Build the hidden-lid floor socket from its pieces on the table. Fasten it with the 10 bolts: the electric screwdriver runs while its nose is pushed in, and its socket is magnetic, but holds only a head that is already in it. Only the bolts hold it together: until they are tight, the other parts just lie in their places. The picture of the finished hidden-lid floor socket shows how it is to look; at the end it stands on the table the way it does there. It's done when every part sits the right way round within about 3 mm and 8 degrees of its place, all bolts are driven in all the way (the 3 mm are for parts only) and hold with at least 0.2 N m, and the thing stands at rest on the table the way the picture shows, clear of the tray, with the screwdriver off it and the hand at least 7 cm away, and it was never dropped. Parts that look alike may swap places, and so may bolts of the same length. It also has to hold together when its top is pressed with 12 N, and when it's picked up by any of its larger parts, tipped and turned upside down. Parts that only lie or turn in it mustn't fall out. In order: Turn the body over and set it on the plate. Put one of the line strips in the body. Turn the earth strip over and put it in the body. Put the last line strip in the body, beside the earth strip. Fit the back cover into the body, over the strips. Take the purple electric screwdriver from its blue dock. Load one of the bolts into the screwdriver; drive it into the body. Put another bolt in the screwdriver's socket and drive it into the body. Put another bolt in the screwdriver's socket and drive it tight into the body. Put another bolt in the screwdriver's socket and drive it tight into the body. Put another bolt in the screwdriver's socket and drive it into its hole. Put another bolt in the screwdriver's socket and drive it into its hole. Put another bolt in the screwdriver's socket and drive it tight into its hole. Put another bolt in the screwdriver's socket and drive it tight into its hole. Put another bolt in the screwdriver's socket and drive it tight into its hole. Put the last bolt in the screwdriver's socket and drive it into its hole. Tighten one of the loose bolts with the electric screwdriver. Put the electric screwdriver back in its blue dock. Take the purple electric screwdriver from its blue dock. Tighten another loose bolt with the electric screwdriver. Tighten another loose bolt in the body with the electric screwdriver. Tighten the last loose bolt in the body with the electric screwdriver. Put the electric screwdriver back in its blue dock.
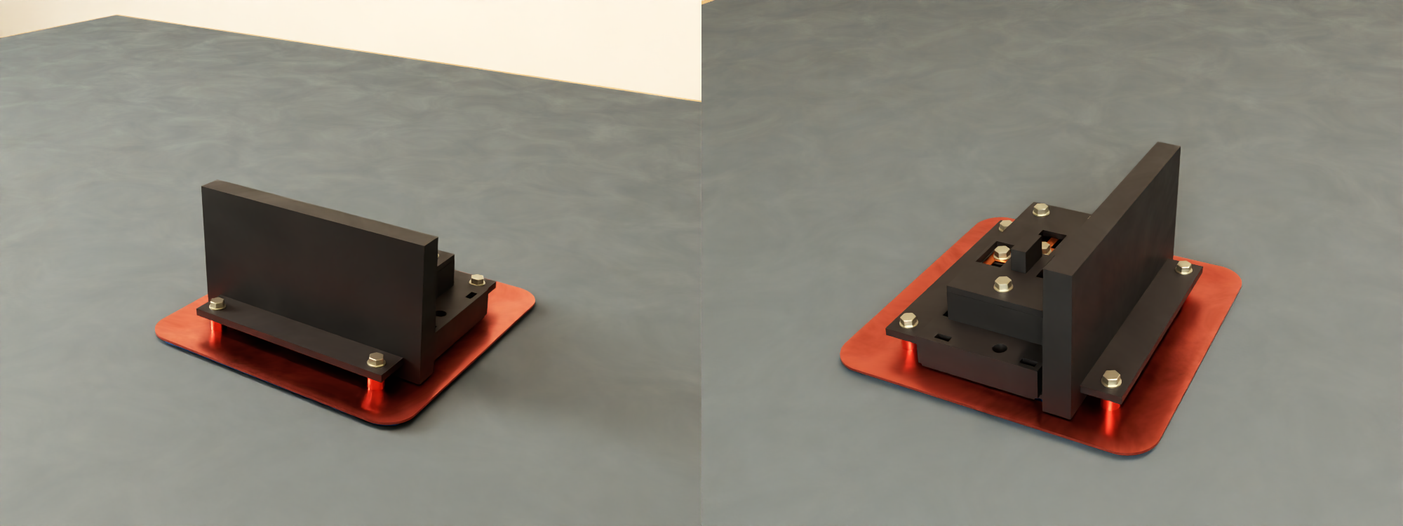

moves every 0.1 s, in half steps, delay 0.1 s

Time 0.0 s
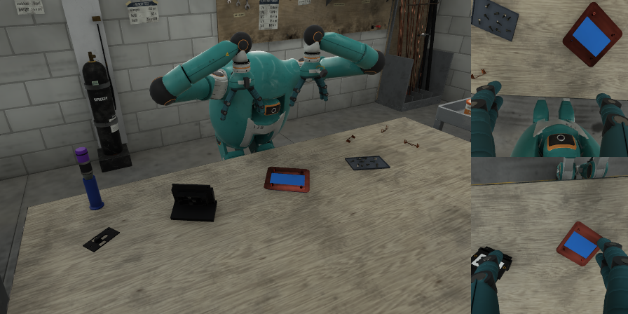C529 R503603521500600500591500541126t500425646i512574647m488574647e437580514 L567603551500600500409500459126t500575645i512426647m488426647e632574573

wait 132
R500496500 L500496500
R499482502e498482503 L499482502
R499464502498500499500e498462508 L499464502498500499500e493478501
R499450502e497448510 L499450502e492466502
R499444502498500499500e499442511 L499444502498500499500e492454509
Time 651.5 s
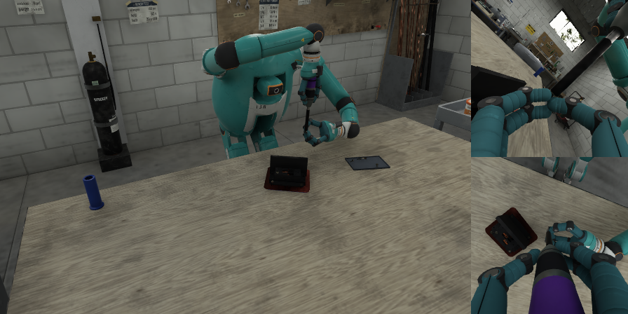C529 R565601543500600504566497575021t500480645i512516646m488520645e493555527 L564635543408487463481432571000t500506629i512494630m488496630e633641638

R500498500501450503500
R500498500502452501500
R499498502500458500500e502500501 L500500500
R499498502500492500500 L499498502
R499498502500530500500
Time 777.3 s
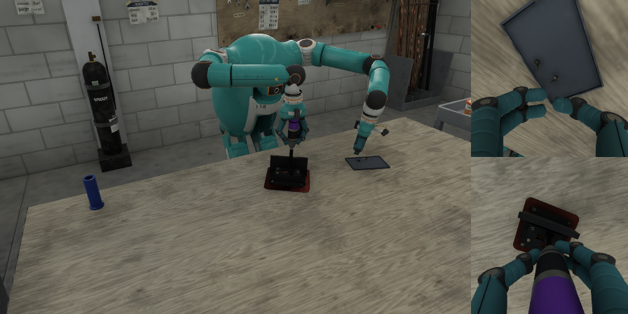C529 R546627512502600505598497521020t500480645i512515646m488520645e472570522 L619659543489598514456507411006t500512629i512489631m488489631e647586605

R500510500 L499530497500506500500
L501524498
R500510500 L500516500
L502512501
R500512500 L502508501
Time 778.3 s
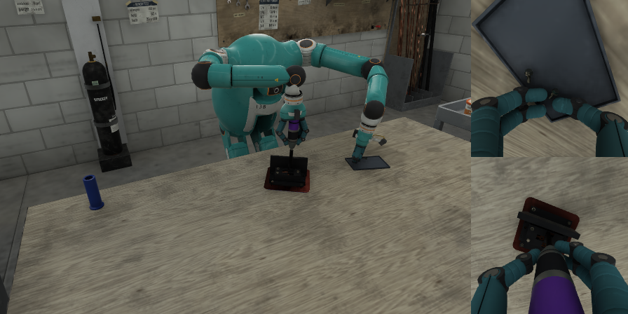C529 R546628512502600505598497521020t500480645i512515646m488520645e472570522 L619667543489598514452507413006t500512629i512489630m488489631e646590604

Lm500505500
Lt500501500i500500501m500501499
Lt500498498i500502499m500502498
Lt500495497i500504498m500504497
R500512500 Lt500493496i500506497m500506497
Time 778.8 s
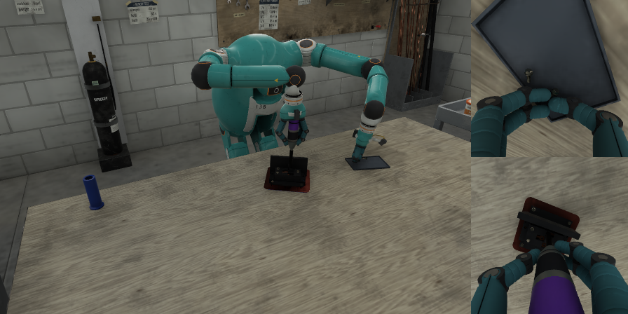C529 R546628512502600505598497521020t500480645i512515646m488520645e472570522 L619667543489598514452507413000t500508629i512493630m488494630e646590604

Lt500495497i500504498m500504498
Lt500498499i500502499m500501500
L501500498t500499500i500501500m500500501
L501496498
L501488498
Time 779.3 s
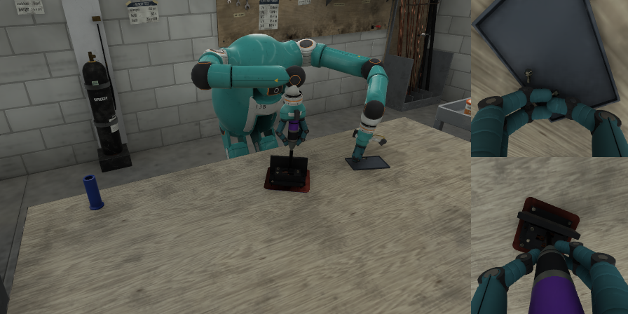C529 R546628512502600505598497521020t500480645i512515645m488520645e472570522 L619667543489598514452507413000t500506629i512494630m488496629e646589603

L500478500t500498499
Ri500483493 L500466500i500502499
L498462499
L498470496
L499480497
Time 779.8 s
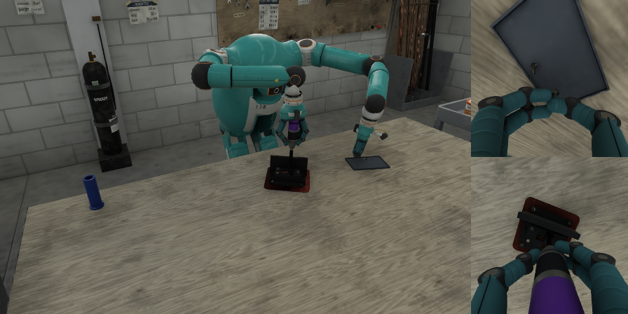C529 R546628512502600505598497521020t500480645i512515646m488520645e472570522 L619659543489598514452507413000t500506629i512494630m488496630e647585604

R500512500
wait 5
Rm500473487 L501500498
hold
hold
hold
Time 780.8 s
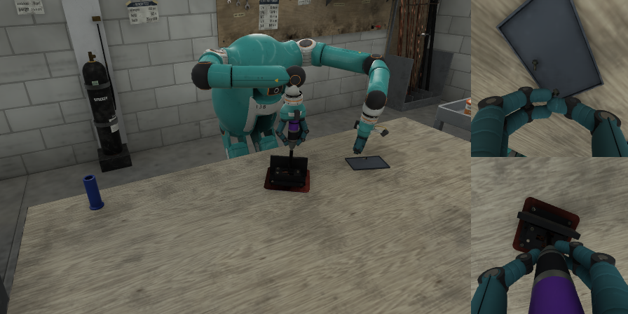C529 R546628512502600505598497521020t500480645i512515646m488520645e472570522 L619658543489598514452507413000t500506629i512494630m488496630e647585604

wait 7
R497502501 L500494500499502502500
R497488501 L497484501497506505500
R497466501 L489474503491512516500
R499442502 L478470506485520526500
R501418503 L472472509476530535500
R505418507 L464480512469536542500
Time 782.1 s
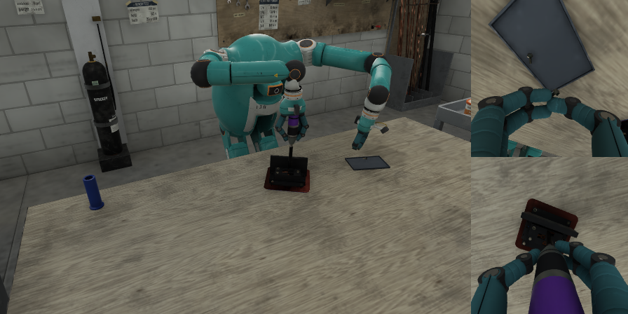C529 R546619512502600505598497521020t500480645i512515646m488520645e471565523 L615652543476597507441492419000t500506629i512494630m488496630e652584611

R515428522e515460506 L456484512464538547500
R525448537 L451486514460538546500
R535474556 L451488514455536543500
R543488570 L453486510451534541500
R550492574 L453490510448530539500
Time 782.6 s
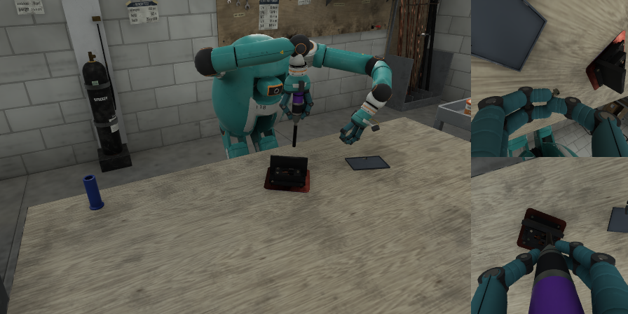C529 R551606520502600505598497521020t500480645i512515646m488520645e476559524 L603647546442581490432445452000t500505629i512494630m488496630e657592623

R549488571 L453490510446526538500
R542486568 L455490511443522536500e495560545
R535482559 L453488510439520535500
R526484544 L453488510437516531500
R515490527 L453490510437512531500
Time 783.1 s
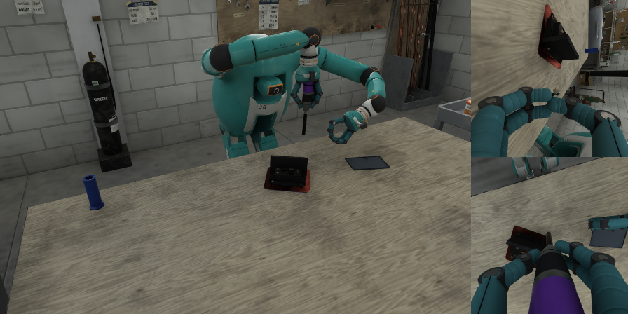C529 R564602540502600505598497521020t500480645i512515646m488520645e490556526 L588642548414542471454412512000t500505629i512494630m488496630e655612638

R508492514 L449490508437506531500
R503496506 L447490504439502527500
L446490495451500521500
L446492486464498514500
L453494485479498509500
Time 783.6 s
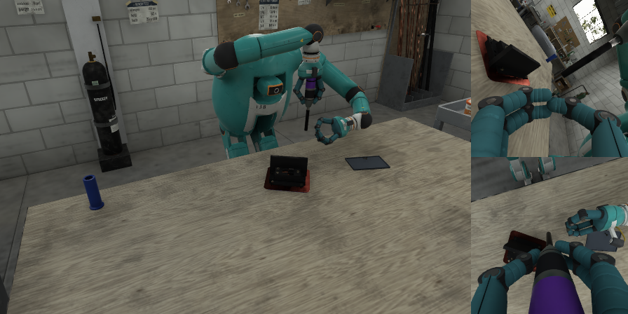C529 R565601543502600506598497521020t500480645i512515646m488520645e492555527 L576639549407505463473422556000t500505629i512494630m488496630e644632644

L466496488491500504500
Ri500482492 L479496493
L490500497
L497500501
hold
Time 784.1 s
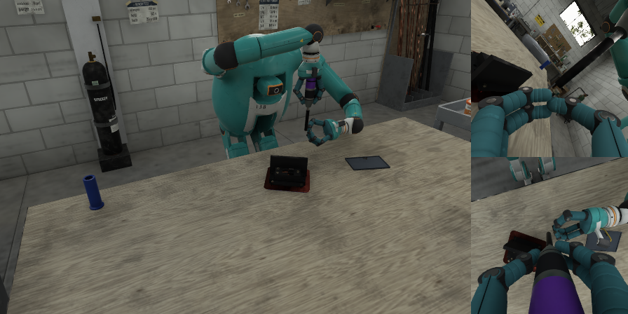C529 R565601543502600506598497521020t500480645i512515646m488520645e492555527 L568637546407497462476427564000t500505629i512494630m488496630e638638641

hold
hold
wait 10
L496502500
L489504499
L487504495
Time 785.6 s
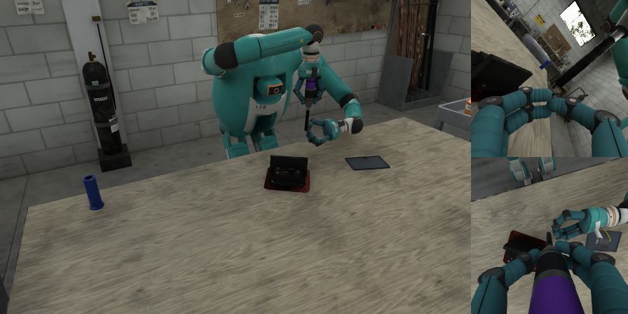C529 R565601543502600506598497521020t500480645i512515646m488520645e492555527 L567638546407497462476427564000t500505629i512494630m488496630e638638640

L488502493
L489500496
L489498499
L494494499
L498494499
